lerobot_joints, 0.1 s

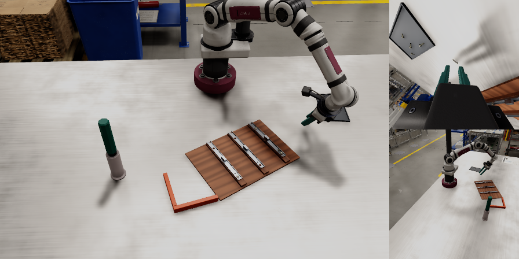R joints -39 62 69 -12 91 -44, 275 303 792, -50 -8 -86, 67 -66 -33, 21. Camera 1082 -115 1591, -70 2 -72, 3 100 0
{"j1.pos": -39.1, "j2.pos": 62.1, "j3.pos": 68.9, "j4.pos": -11.6, "j5.pos": 90.6, "j6.pos": -44.4, "grip.pos": 26}

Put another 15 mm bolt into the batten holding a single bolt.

{"j1.pos": -35.1, "j2.pos": 64.2, "j3.pos": 67.5, "j4.pos": -6.0, "j5.pos": 93.9, "j6.pos": -37.5, "grip.pos": 26}
